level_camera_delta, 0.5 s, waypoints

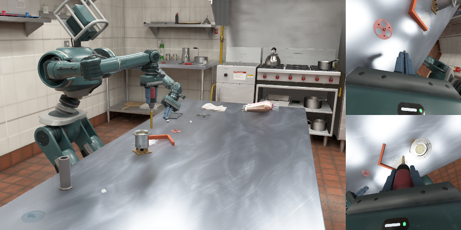R -97 319 1601, 0 100 -1, -63 -1 -78, 36. L -34 482 1934, -29 70 -65, -78 -57 -27, 2. Base. Camera 553, 0 24 97, 100 -1 0

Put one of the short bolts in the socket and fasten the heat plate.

R500499500500500500464 L480494375451529477501
